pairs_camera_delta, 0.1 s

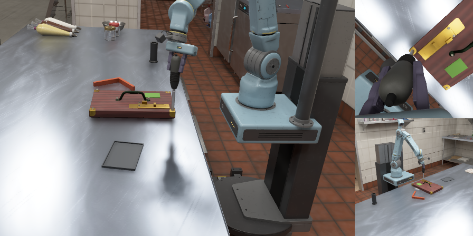R -23 -178 1286, -21 97 11, -91 -23 35, 33. Base. Camera 586, 7 -90 -43

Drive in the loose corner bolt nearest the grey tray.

position x=+0 y=+4 z=+1 rotation rx=+0.2 ry=+0.0 rz=-0.2 grip=-33 | base forward=+0 left=+0 turn_left=+0.0
